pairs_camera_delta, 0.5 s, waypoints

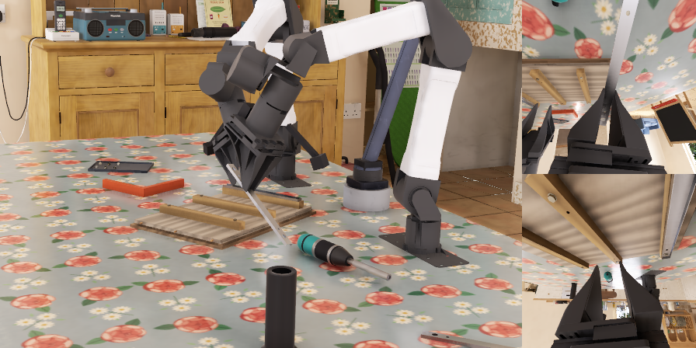R -44 11 1735, 27 90 -33, 77 0 64, 32. L -18 19 1500, -47 80 37, -65 -3 -76, 14. Camera 473, 2 -97 -22

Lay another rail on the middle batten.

R: position x=-33 y=-38 z=-52 rotation rx=-25.5 ry=+11.7 rz=-13.2 | L: position x=-16 y=-95 z=+81 rotation rx=+22.9 ry=+0.1 rz=+19.8 grip=-9
